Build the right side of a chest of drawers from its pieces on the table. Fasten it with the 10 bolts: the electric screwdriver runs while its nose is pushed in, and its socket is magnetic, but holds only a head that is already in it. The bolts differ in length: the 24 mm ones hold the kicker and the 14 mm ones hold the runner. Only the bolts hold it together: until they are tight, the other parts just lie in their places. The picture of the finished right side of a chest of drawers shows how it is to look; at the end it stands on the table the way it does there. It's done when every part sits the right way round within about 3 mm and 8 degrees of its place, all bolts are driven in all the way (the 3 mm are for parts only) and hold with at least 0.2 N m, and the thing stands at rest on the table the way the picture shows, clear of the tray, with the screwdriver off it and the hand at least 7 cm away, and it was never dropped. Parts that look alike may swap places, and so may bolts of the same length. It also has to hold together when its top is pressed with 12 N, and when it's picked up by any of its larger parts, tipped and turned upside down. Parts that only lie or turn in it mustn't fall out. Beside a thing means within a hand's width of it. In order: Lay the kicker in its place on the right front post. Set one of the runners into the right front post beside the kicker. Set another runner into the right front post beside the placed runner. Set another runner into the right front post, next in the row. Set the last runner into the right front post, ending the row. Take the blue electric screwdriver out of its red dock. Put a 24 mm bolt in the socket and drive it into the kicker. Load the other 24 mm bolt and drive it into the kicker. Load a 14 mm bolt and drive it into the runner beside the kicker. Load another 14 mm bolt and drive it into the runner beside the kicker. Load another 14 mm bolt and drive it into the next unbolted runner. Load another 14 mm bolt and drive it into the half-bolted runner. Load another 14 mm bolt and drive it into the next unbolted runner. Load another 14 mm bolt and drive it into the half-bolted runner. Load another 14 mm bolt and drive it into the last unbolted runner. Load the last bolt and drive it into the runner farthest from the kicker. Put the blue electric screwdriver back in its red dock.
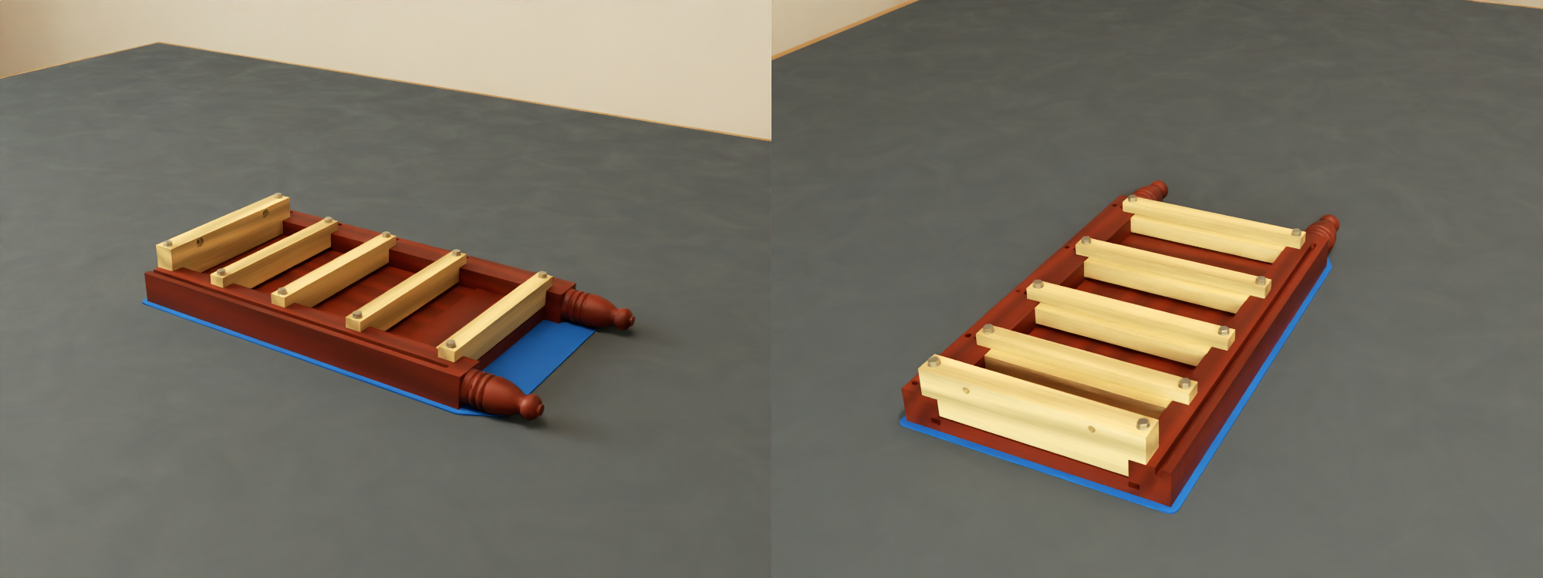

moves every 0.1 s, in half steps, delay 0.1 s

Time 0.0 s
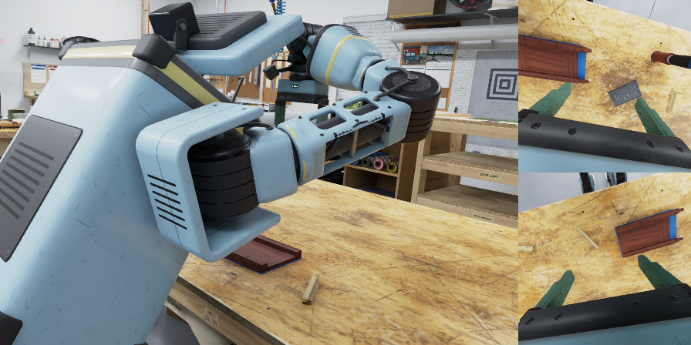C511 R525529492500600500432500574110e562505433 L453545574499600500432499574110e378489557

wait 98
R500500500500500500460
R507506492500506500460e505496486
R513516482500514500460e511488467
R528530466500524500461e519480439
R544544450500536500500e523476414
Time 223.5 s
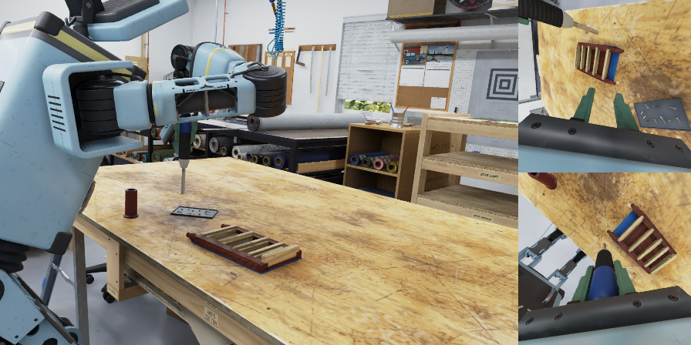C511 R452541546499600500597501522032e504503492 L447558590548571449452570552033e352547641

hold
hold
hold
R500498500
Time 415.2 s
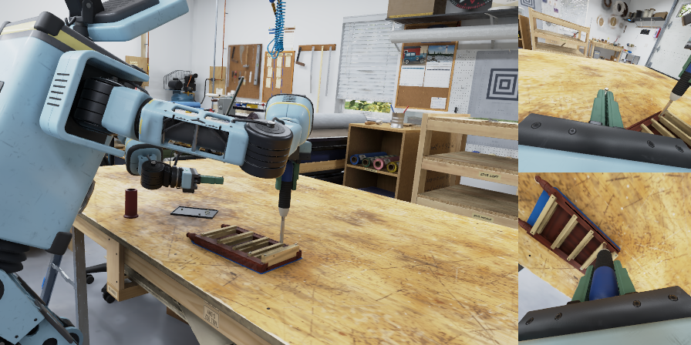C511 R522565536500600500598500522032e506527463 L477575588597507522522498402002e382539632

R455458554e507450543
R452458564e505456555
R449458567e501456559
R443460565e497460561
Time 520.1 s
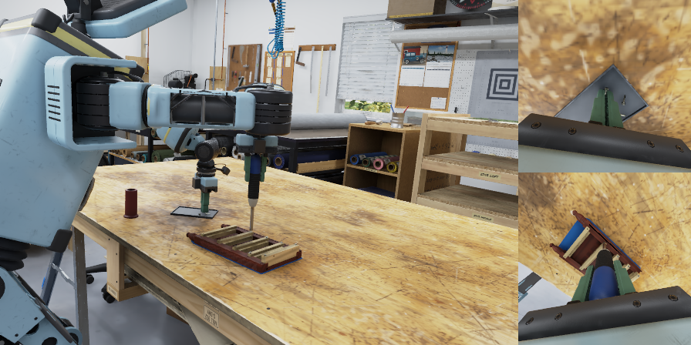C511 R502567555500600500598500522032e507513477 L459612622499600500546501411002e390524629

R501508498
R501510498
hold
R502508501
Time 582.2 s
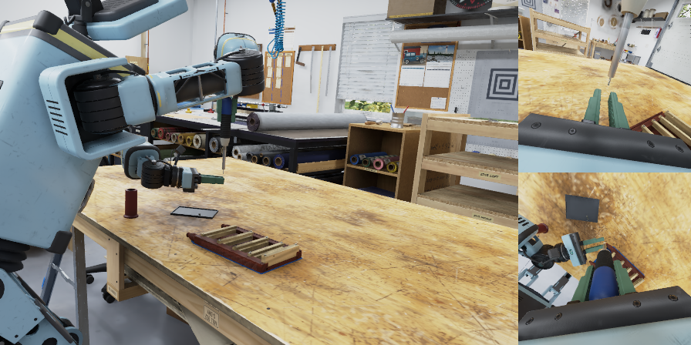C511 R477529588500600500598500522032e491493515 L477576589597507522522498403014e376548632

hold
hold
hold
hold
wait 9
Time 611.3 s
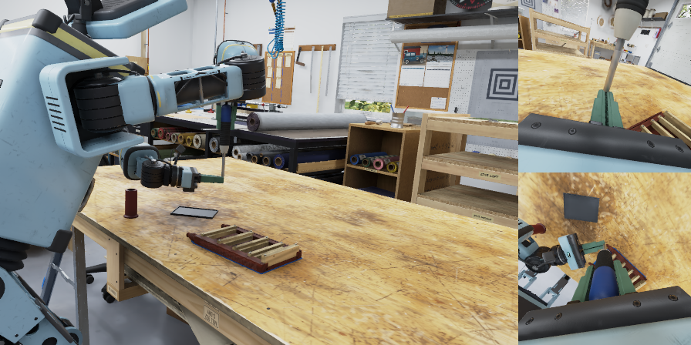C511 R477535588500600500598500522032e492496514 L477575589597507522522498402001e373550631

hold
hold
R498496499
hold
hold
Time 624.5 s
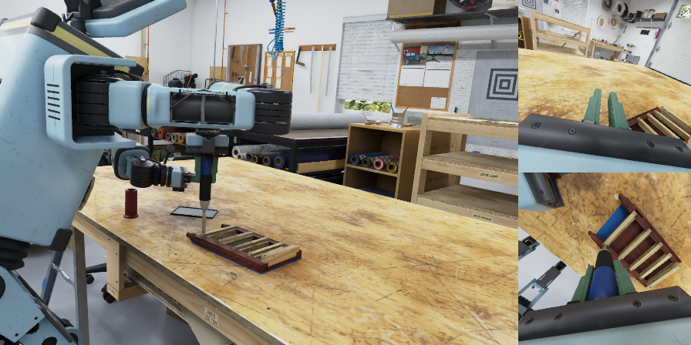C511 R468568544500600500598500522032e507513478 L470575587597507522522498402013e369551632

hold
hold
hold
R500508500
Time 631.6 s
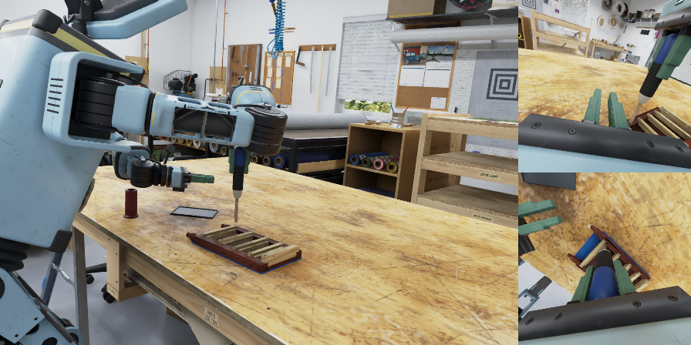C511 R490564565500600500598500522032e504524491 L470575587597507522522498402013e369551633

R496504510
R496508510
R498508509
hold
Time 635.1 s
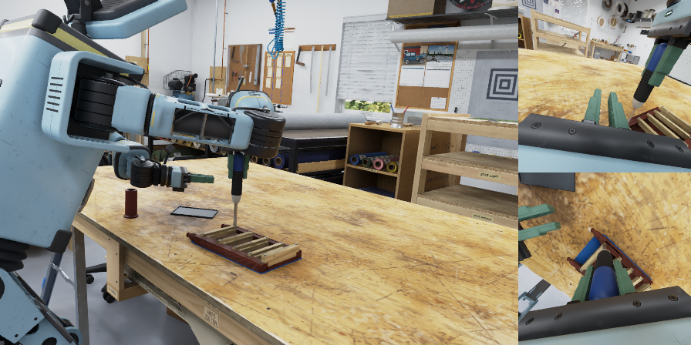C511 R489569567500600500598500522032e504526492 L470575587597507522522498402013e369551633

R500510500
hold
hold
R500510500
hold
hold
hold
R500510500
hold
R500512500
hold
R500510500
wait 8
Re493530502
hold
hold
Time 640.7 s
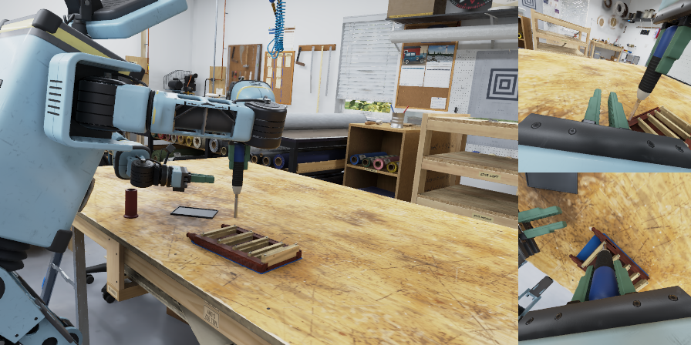C511 R489558567500600500598500522032e504518493 L470575587597507522522498402013e369551633

R499452502e499452502
R499470502
R500490500
hold
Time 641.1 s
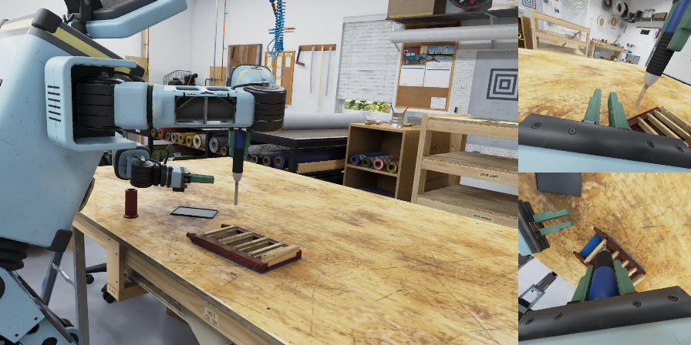C511 R489551567500600500598500522032e504511493 L470575587597507522522498402013e369551633

hold
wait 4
B500502500
B500506500
B500510500
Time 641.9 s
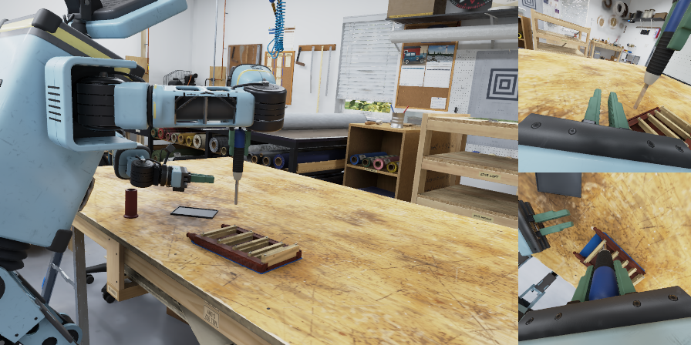C511 R489551568500600500598500522032e503511494 L469575587597507522522498402013e369551634

B500514500
B500518500
B500521500
B500524500
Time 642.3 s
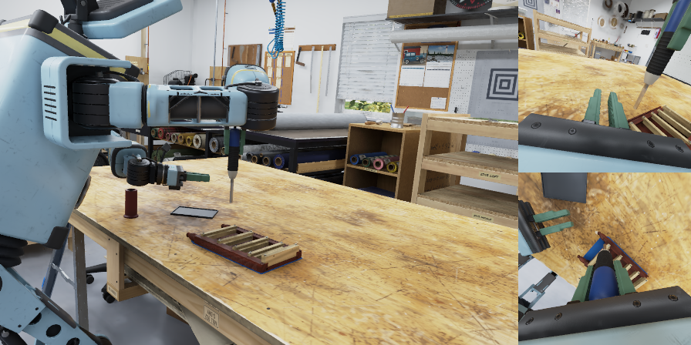C511 R483551573500600500598500522032e498511499 L464575593597507522522498402013e364551639

B500527500
B500530500
B499532500
B499534500
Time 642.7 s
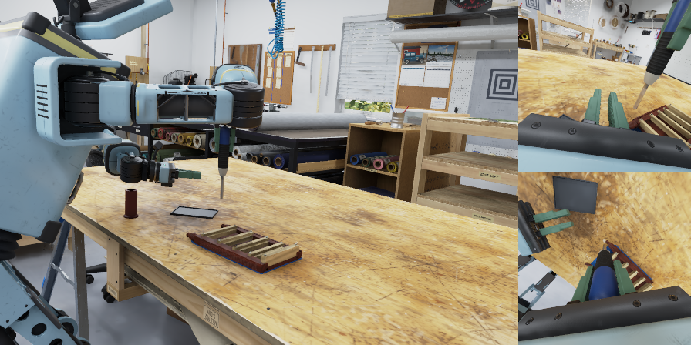C511 R474551583500600500598500522032e489511509 L455575603597507522522498402013e355551649

B500535500
B500536500
B500537500
B500538500
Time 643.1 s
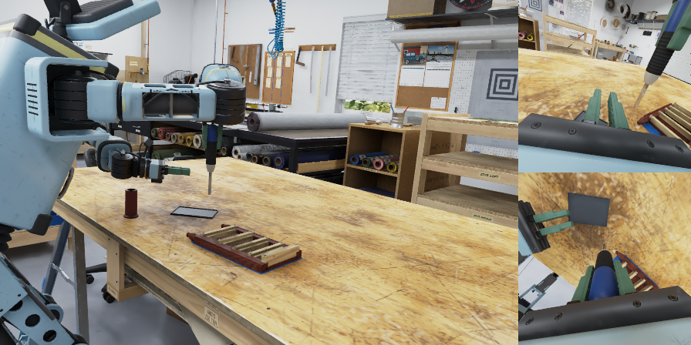C511 R464551595500600500598500522032e478511521 L444575615597507522522498402013e344551661

B500538500
B500537500
B500535500
B499534500
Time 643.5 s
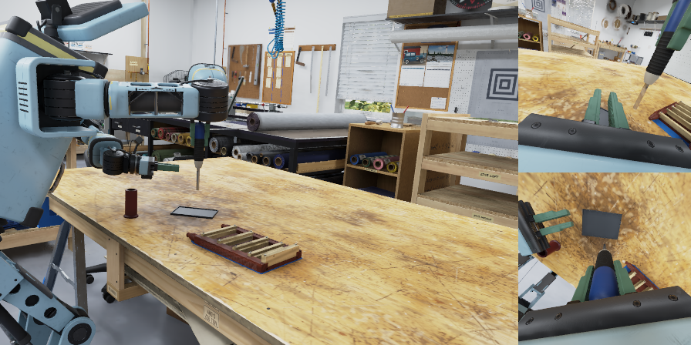C511 R452551607500600500598500522032e467511533 L433575627597507522522498402013e333551673

B499533500
B500531500
B500528500
B500525500
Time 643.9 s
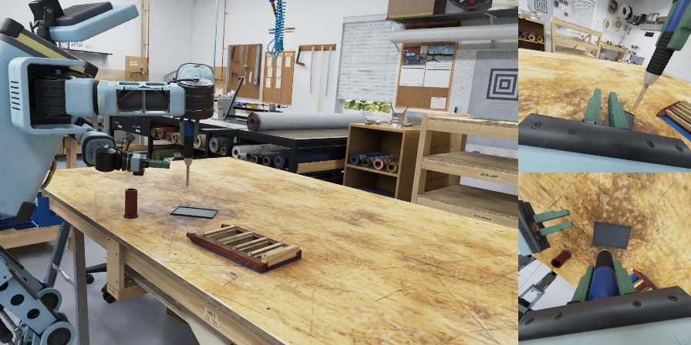C511 R443551617500600500598500522032e458511543 L423575637597507522522498402013e323551683

B500522500
B500519500
B500515500
B500512500
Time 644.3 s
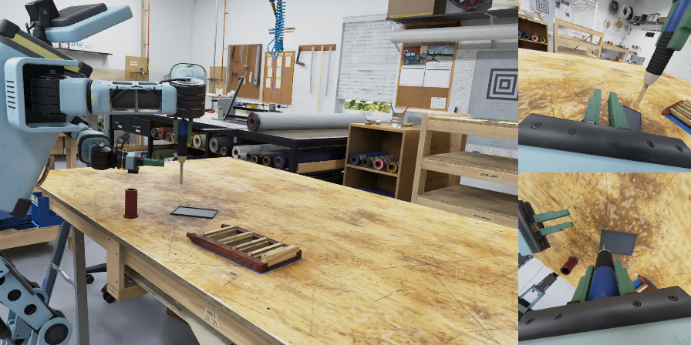C511 R437551624500600500598500522032e452511549 L418575644597507522522498402013e317551689

B500508500
hold
hold
hold
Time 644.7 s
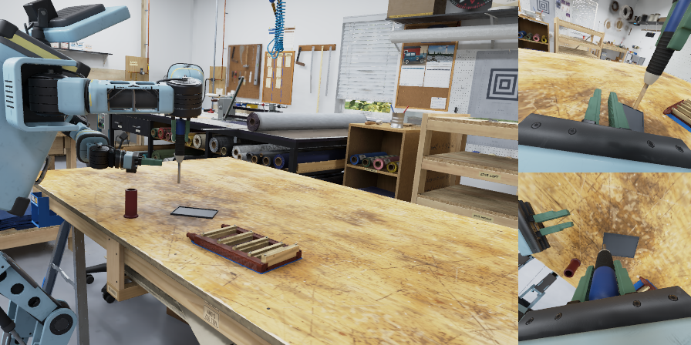C511 R436551625500600500598500522032e451511551 L416575645597507522522498402013e316551691

hold
hold
hold
hold
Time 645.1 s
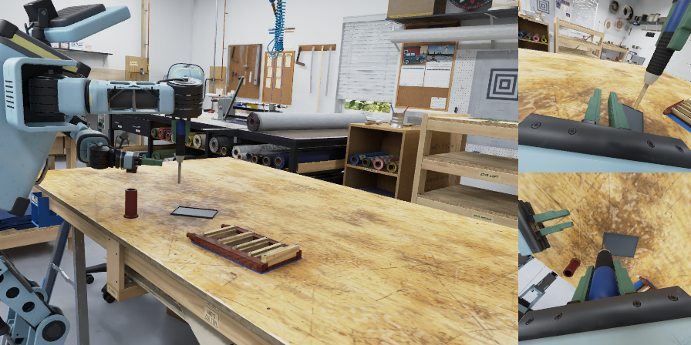C511 R436551625500600500598500522032e451511551 L416575645597507522522498402013e316551691

hold
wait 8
R494496495
R485494487
R468488472
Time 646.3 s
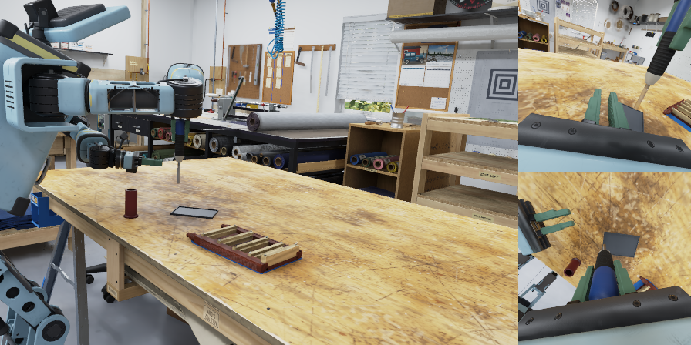C511 R434551624500600500598500522032e451511550 L416575645597507522522498402013e316551691

R452484458e506488476
R441480448e506470468
R435480443
R438482443
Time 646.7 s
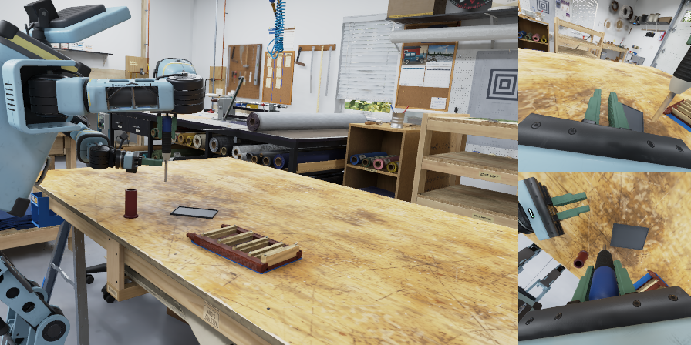C511 R422548613500600500598500522032e452507544 L416575645597507522522498402013e316551691

R441482446e501484477
R446492450
R450498454499500502500
R456502459
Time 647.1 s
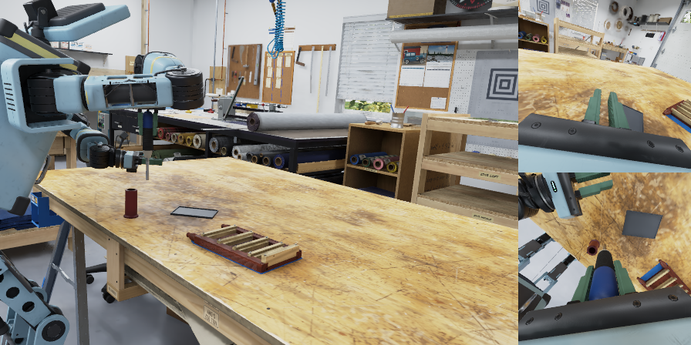C511 R410546602500600500598500522032e452505540 L416575645597507522522498402013e316550691

R459500464
R467502471
R477502480
R488500489
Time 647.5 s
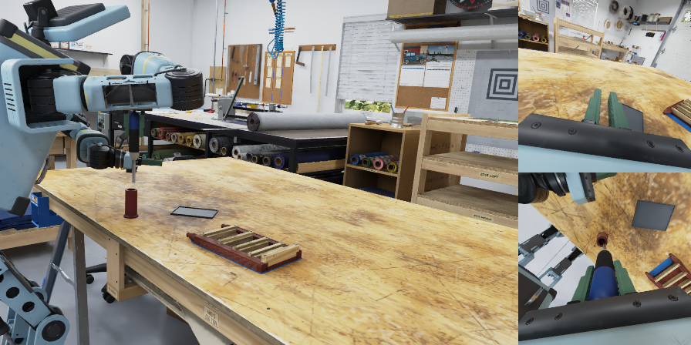C511 R403546596500600500598500522032e453505539 L416575645597507522522498402013e316550691

R495498496
hold
hold
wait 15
R499502502
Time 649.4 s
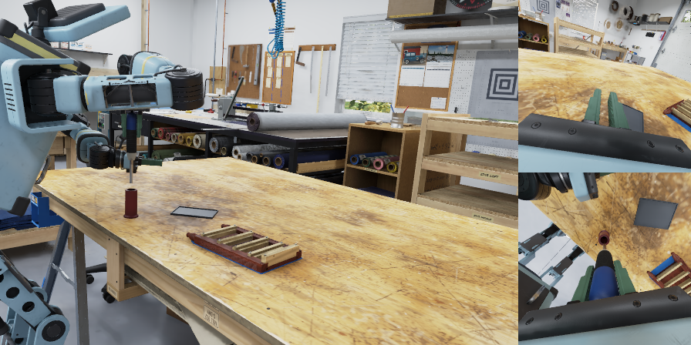C511 R402546595500600500598500522032e453505539 L416575645597507522522498402013e316550691

R498506506
R496516510e499502510
R497526513
R498538509
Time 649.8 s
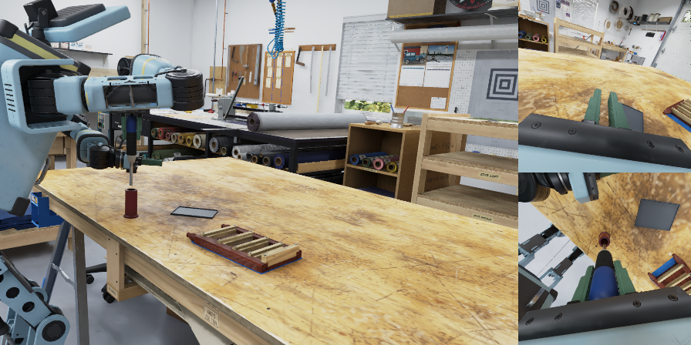C511 R401551597500600500598500522032e453507541 L416575645597507522522498402013e316551691

R500548503
R500554500
R497552500
R497544500
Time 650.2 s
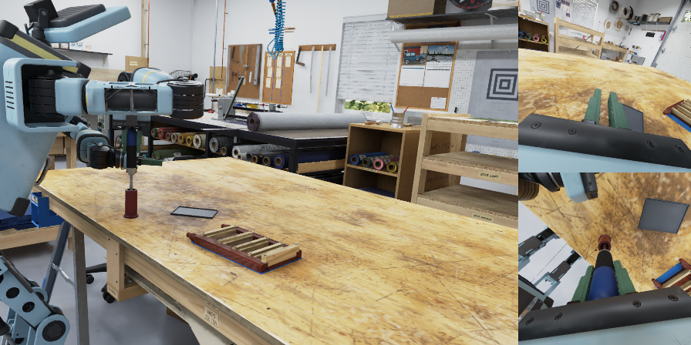C511 R401562598500600500598500522032e453514541 L416575645597507522522498402013e316551691

R497538500
R500528500
R500518500
R500508500
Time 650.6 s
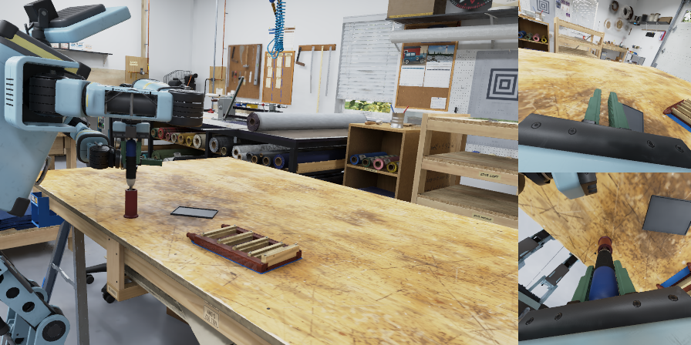C511 R401569598500600500598500522032e453518541 L416575645597507522522498402013e316551691

hold
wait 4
R500500500
R500504500e500496500
R498508499
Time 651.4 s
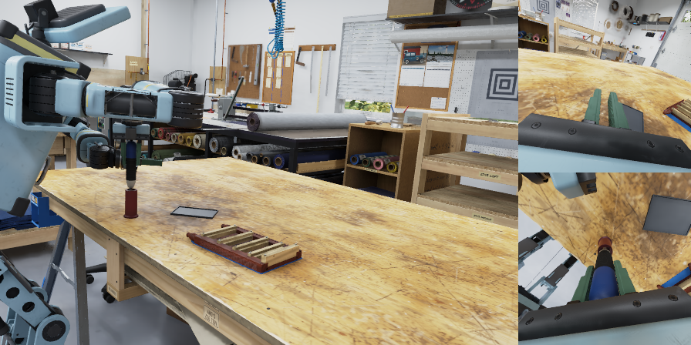C511 R401570598500600500598500522032e453518541 L416575645597507522522498402013e316551691

R500508500
R500508500
R500508500
R500508500
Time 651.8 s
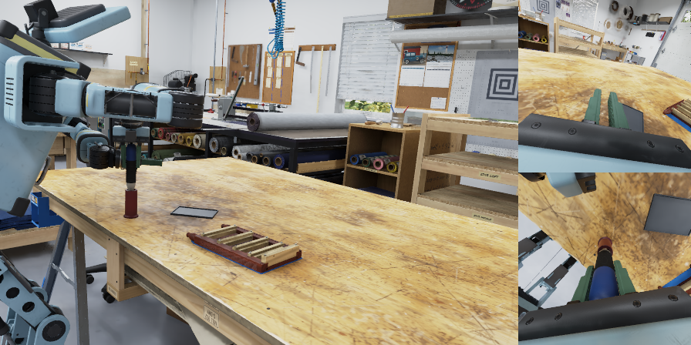C511 R401572598500600500598500522032e453519541 L416575645597507522522498402013e316551691

R501508498
R501508498
R498508499
R498508499
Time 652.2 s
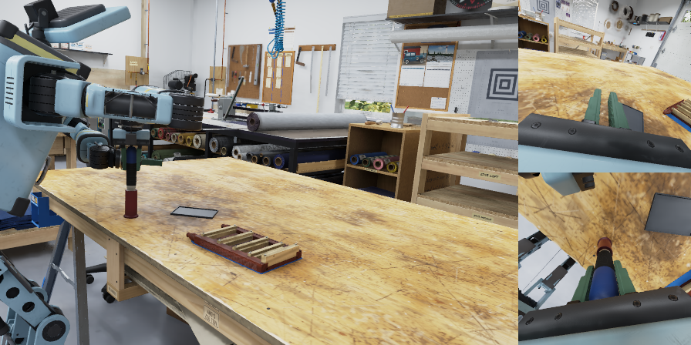C511 R401574598500600500598500522032e453520540 L416575645597507522522498402013e316551691

R500498500
hold
hold
R498498499
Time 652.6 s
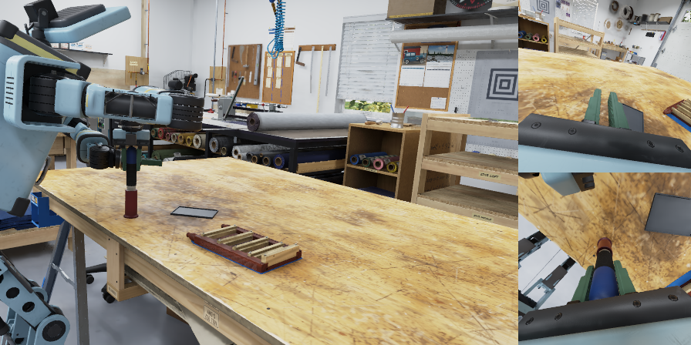C511 R401574598500600500598500522032e453520540 L416575645597507522522498402013e316551691

hold
hold
hold
R498500499500500500528
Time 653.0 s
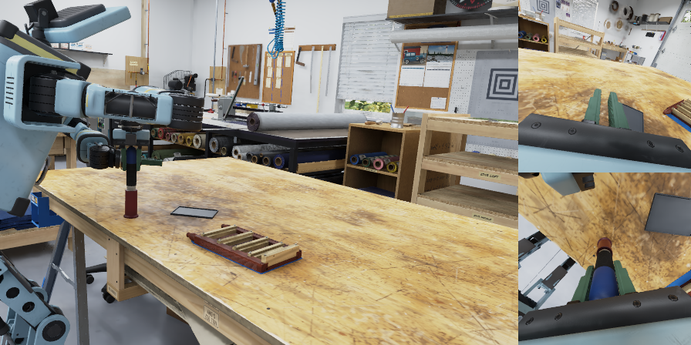C511 R401574598500600500598500522032e453520540 L416575645597507522522498402013e316551691

hold
hold
hold
hold
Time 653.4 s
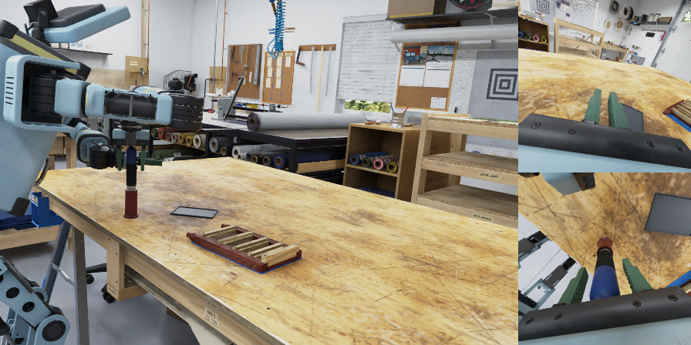C511 R401574598500600500598500522060e453520540 L416575645597507522522498402013e316551691

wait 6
R500498500
R500488500
R500476500
R498458499
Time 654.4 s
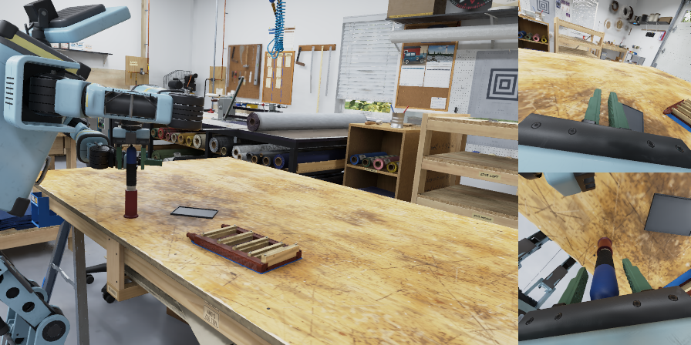C511 R401572598500600500598500522060e453519540 L416575645597507522522498402013e316551691

R498444499
R500436497
R501434498
R502438501
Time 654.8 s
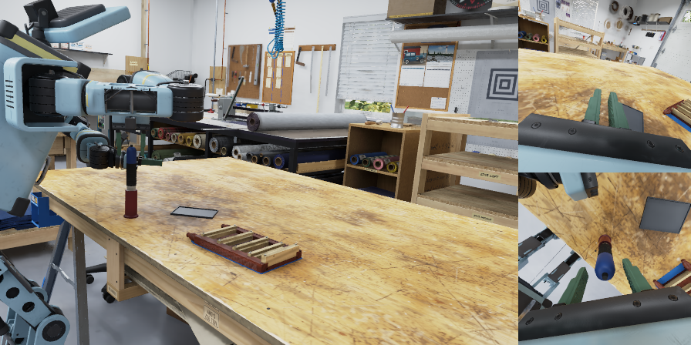C511 R401558597500600500598500522060e453512541 L416575645597507522522498402013e316551691

R502444501
R500458500e497470500
R500476500
R500490500
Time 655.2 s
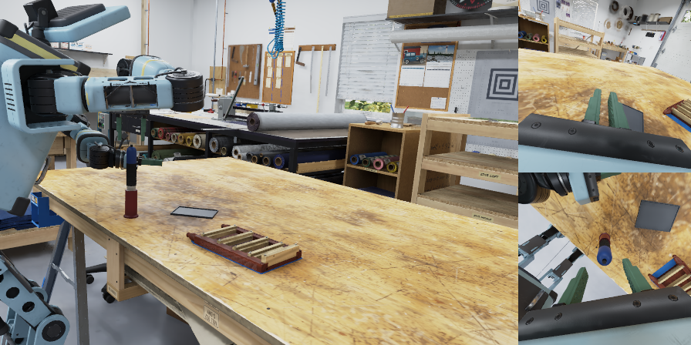C511 R401548597500600500598500522060e452506541 L416575645597507522522498402013e316550691

hold
hold
hold
hold
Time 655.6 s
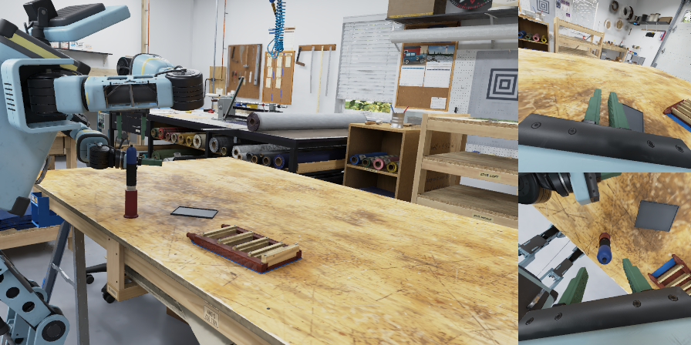C511 R401548597500600500598500522060e452506541 L416575645597507522522498402013e316550691

hold
hold
hold
hold
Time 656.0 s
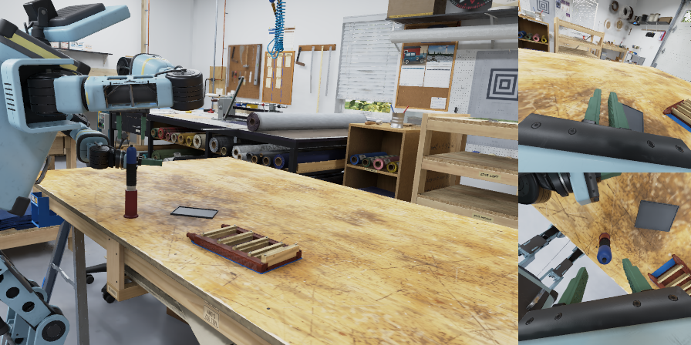C511 R401548597500600500598500522060e452506541 L416575645597507522522498402013e316550691

done
